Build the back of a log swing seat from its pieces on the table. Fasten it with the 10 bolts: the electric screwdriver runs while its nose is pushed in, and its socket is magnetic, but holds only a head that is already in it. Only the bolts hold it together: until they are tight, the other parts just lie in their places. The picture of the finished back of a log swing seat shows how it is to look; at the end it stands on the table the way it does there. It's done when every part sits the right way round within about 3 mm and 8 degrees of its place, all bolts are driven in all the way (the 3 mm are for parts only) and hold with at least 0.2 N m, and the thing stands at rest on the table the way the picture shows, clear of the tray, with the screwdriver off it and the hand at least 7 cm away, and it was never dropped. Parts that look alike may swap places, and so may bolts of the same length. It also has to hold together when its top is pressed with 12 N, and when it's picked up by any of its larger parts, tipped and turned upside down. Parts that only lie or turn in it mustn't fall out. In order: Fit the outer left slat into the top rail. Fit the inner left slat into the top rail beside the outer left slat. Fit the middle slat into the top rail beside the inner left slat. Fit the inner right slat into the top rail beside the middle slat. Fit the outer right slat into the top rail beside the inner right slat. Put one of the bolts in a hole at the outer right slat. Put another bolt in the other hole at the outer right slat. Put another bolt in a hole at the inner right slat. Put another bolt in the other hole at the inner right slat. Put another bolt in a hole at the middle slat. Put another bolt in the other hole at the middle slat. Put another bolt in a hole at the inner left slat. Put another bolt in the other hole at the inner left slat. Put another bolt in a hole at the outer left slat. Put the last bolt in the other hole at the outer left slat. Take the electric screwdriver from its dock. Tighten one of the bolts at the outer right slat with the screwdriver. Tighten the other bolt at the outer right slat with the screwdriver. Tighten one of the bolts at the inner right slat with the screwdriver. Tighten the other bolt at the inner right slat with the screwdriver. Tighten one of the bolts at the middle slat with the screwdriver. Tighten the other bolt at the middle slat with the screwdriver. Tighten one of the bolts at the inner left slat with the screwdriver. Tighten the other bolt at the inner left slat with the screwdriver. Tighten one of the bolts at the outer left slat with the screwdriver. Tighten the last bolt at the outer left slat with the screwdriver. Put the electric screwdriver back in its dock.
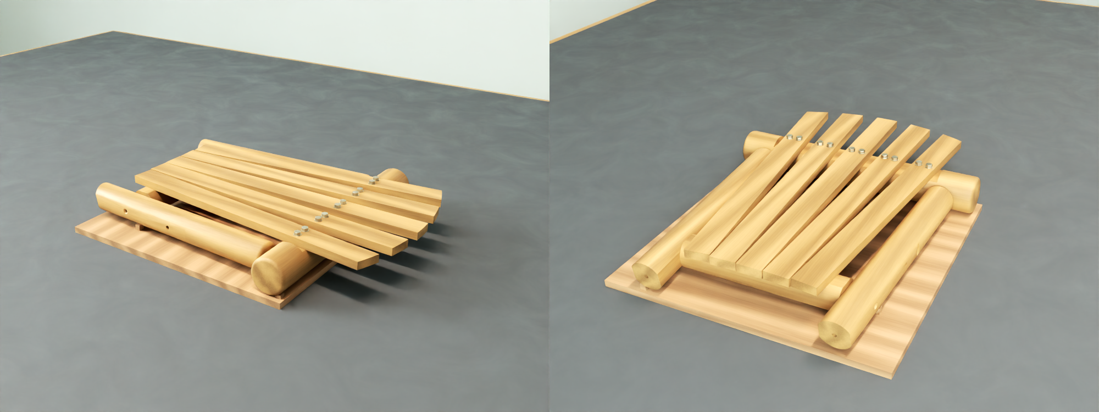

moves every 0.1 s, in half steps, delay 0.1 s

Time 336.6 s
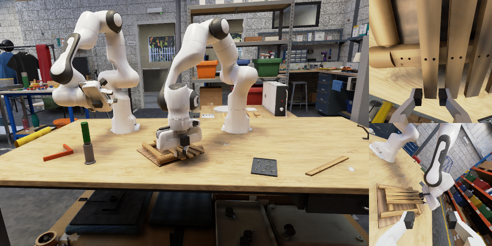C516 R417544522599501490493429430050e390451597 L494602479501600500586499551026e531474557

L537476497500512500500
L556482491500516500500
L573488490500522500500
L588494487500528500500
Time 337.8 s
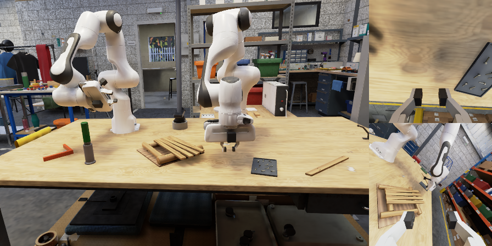C516 R417544522599501490493429430050e390451597 L546597473500600500600500495026e555464552

L605504488501530498522e532500487
L605504488501530498500
L602506489500530500525
L603506487500528500500
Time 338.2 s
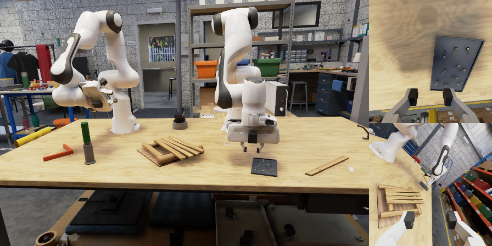C516 R417544522599501490493429430050e390451597 L569598470500600500596500472047e563464549

L601506487500530500500
L603506487500530500500
L601506487500530500500
L599506486498530499500
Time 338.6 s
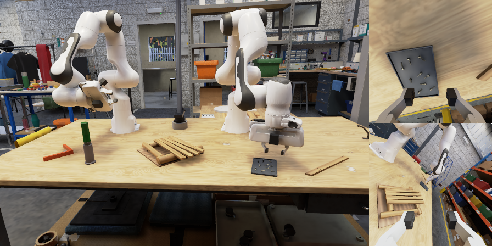C516 R417544522599501490493429430050e390451597 L591600467500600501587500450051e572465545

L600504488498530499500
L600504490500530500500
L600506490500528500500
L597508487498528499500e538520481
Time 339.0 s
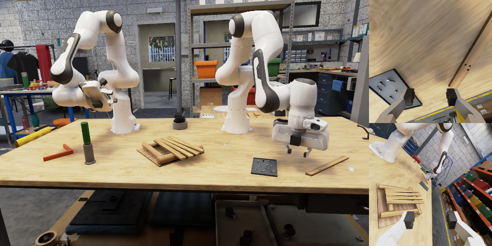C516 R417544522599501490493429430050e390451597 L613601465500600501572501431051e581468541

L594510490500528500500
L583508491500524500500
L570508493498520499500
L548506495498516499500
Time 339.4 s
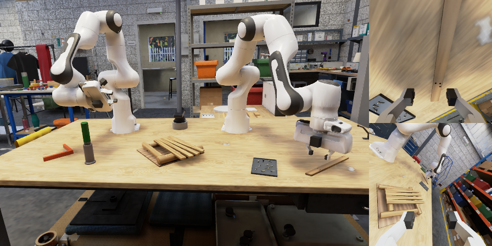C516 R417544522599501490493429430050e390451597 L631603462499600501557501418051e590472538

L534502498500510500500
L517500499
hold
hold
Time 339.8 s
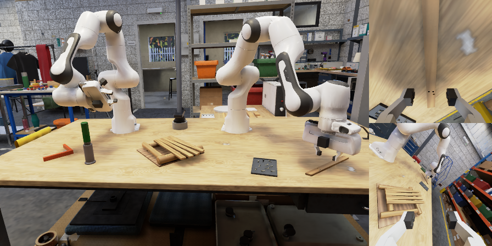C516 R417544522599501490493429430050e390451597 L638603462499600501551501414051e594475537

hold
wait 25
L500502500500500500496
L500506500
L500514500500500500486
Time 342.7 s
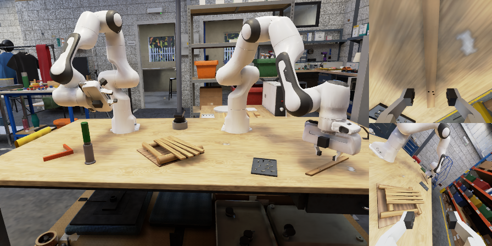C516 R417544522599501490493429430050e390451597 L638603462500600500552501414051e594475537

L502524501
L502532501
L502534501
L502528501
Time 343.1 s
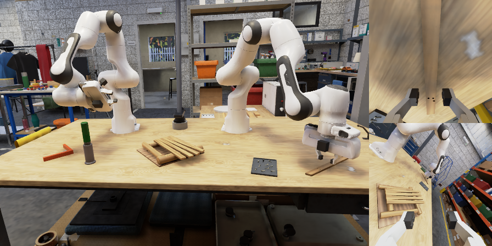C516 R417544522599501490493429430050e390451597 L638608462499600501552501414037e595477534

L502522501
L500516500498500499503
L500510500
hold
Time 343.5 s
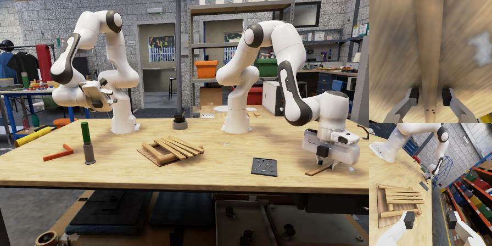C516 R417544522599501490493429430050e390451597 L638613462500600500552500414037e596480532

L500500500500500500494
L500500500500500500461
hold
L500500500
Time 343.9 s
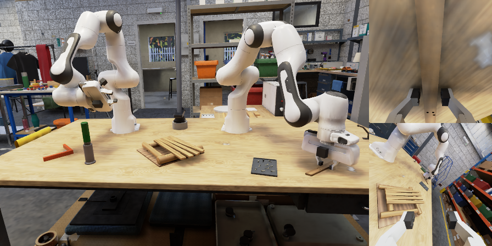C516 R417544522599501490493429430050e390451597 L638614462500600500552500414025e597481532

hold
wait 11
R503500499498500499500 L500498500
R510500495491500501500 L500492500
R521500492482500503500 L497482501
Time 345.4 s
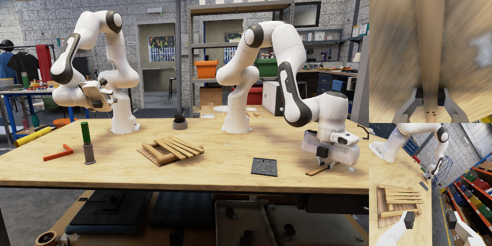C516 R418544522599500490493429430050e390451597 L638614462500600500552500414021e597481532

R533498488472500503500 L493470502501500503500
R547500484461500504500 L484458505503500505500
R559500479450500505500 L472448510501500509500
R567500475444502505500 L457444516501500515500
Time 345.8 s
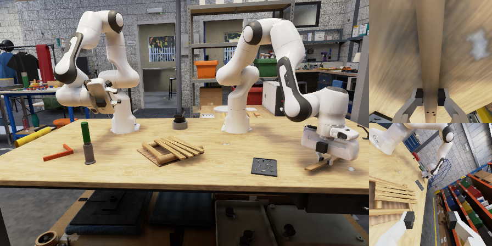C516 R425544519599501490495416446050e392450596 L637608463498600500552501415021e595476535

R571500475439502506500 L443444521503498522500
R574502474437502507500 L429444525504498527500
R576500474437502507500 L417446530505498529500
R576500474439502507500 L411452534505498531500
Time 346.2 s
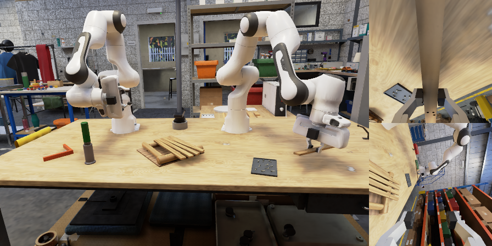C516 R440544514599500490499401489050e396451593 L624596467484599501552510415021e594467545

R576498474439502507500 L406458537504496533500
R574498474439502507500 L404464538504496533500
R573498475441502506500 L401466539507498532500
R566498477446502505500 L398470541507500532500
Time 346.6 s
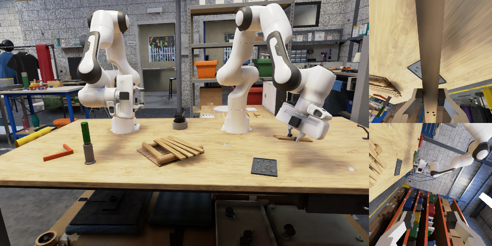C516 R456544508600500490504407536050e400452590 L605586475462593503550523417021e590460555

R554500482454502506500 L399470539504498533500
R540500486465502503500 L399474539504498533500
R526500490476502503500 L397476540507498532500
R516502495487500502500 L396480542507498532500
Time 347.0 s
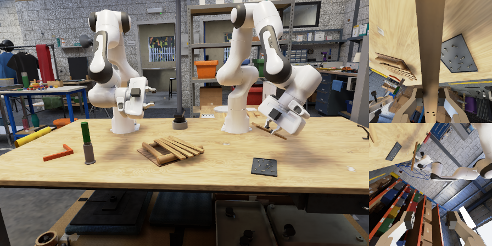C516 R468544504599500490507425566050e403453587 L583580483443582505545537418021e586455563

L397480538505498531500
L398480536505498531500
L400480537507498532500
L401478539506500533500
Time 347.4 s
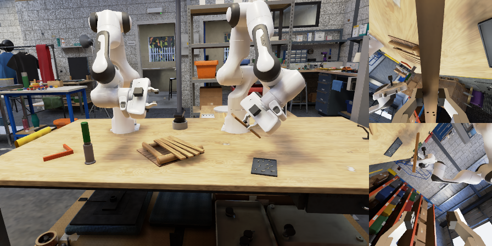C516 R470544503599500490507430571050e404453586 L561576492426567507537549421021e582453567

L398480541506500533500
L397480540505498531500
L395482539507498532500
L395482539507498532500
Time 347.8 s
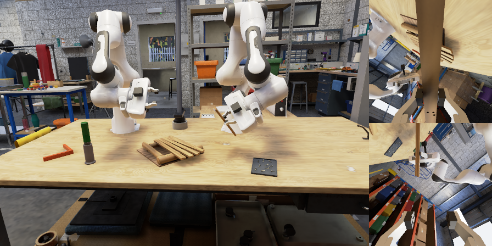C516 R470544503599500490507429570050e403453586 L539571500413548509525559423021e579452569

L394482541507498532500
L396478542505498531500
L397478544507500532500
L398480541507500532500
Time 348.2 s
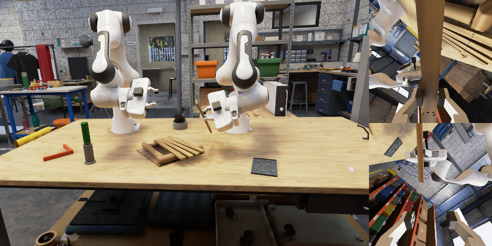C516 R470544503599500490507429570050e404453586 L516567509404527510511566426021e575453569

L402482537505498529500
L407484533505498525500
L413486528505498518500
L424490521502500513500
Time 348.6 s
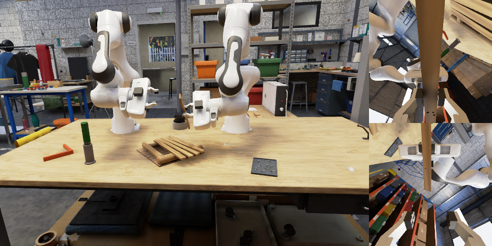C516 R470544503599500490508429570050e403453586 L495563517401507510497570429021e571454564

L439494514502500507500
L454498506
L467498504
L482500503
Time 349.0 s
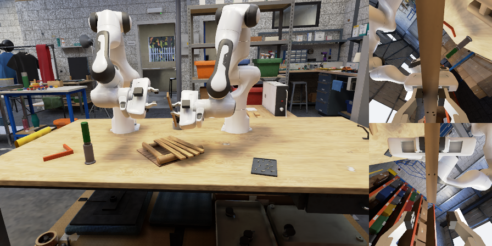C516 R470544503599500490508429570050e403453586 L482561520401500511493571430021e567456562

L493500502
L497500501499500502500
hold
hold
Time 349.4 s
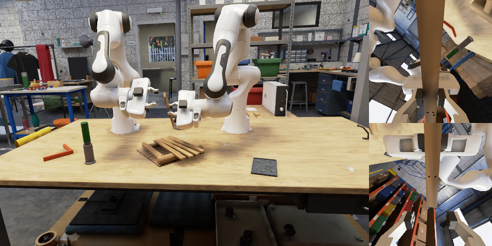C516 R470544503599500490508429570050e403453586 L479561521401500510493571430021e567456561

hold
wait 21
R502500501500500500496
R508498501
R515498499500500500486
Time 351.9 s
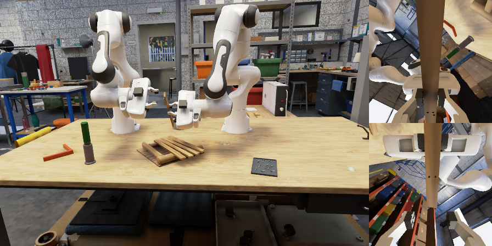C516 R470544503599500490508429570050e404453586 L479561521401500510492571430021e567456561

R521498499500502500500
R526498498500502500497
R528498499
R526500498
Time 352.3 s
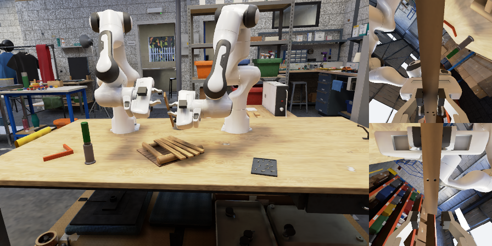C516 R475543503599500489508429570034e405453586 L479561521401500510492571430021e567456561

R519500500
R511500499
R504500499
R503500499
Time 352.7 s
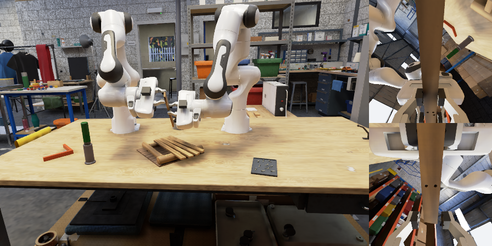C516 R479543503599500489508429570034e406454585 L479561521401500510492571430021e567456561

R503500499500500500466
hold
R500500500
hold
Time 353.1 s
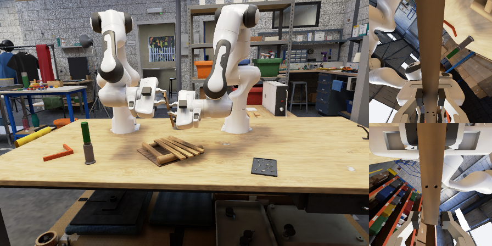C516 R479543502599500489508429570024e406454585 L479561521401500510492571430021e567456561

hold
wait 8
L500500500500500500519
hold
hold
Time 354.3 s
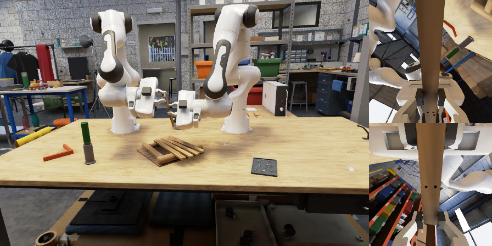C516 R479543502599500489508429570020e406454585 L479561521401500510493571430023e567456561

hold
L504500499
L513500500
L522500497
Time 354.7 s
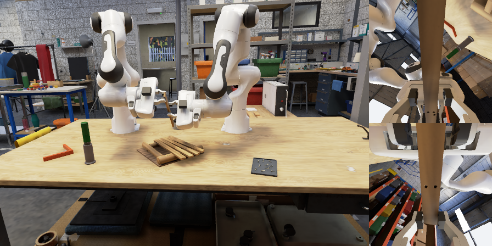C516 R479543502599500489508429570020e406454585 L480561521401500510493571430040e567456561

L533500494
L540500494
L535500495
L524500497
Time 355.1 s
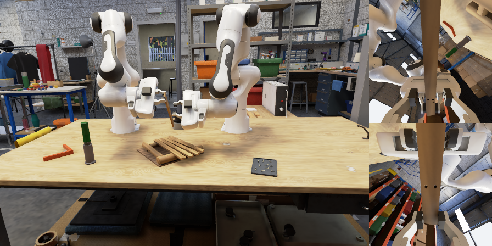C516 R479543502599500489508429570020e406454585 L486561520401500510493571430040e569456562

hold
hold
L500500500
hold
hold
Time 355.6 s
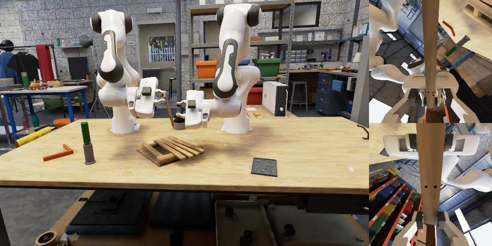C516 R479543502599500489508429570020e406454585 L489561519401500510493571430040e569455563

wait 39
R497500501 L507500498
R496500501502500501500 L516500497501500498500
R495504496503500505500 L530500491498500493500
R497512491503500511500 L543502484498500487500
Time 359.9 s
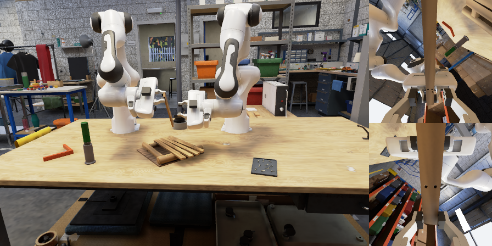C516 R478543502599501489508429570020e406454585 L492561519401501510493571430040e570455563

R501520484503500518500 L560504477499500479500
R503530478507502525500 L574506472497500470500
R508538469508502534500 L585508465495500463500
R511544459509502543500 L589510459495500456500
